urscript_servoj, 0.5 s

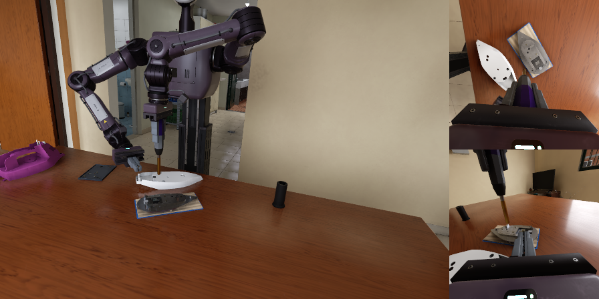R joints 44 49 -110 101 35 5 -130, 437 -14 99, 58 79 -20, 81 -59 -1, 2. L joints 112 24 -116 107 -69 15 80, 446 78 234, 0 0 -100, 100 -1 0, 29. Torso joints 771. Base. Camera 1191 495 493, -92 -22 -32, -26 96 8
servoj([0.7706, 0.8486, -1.9164, 1.7655, 0.6169, 0.0841, -2.2627]) # right
rq_move(251) # right
servoj([1.9615, 0.4201, -2.0172, 1.8595, -1.2017, 0.2564, 1.3952]) # left
rq_move(188) # left
set_torso([0.771])
set_base([0.000, 0.000, 0.0000])

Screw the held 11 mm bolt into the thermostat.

servoj([0.7708, 0.8483, -1.9165, 1.7673, 0.6166, 0.0822, -2.2640]) # right
rq_move(255) # right
servoj([2.0321, 0.1801, -1.9403, 1.7219, -1.2201, 0.4011, 1.5160]) # left
rq_move(255) # left
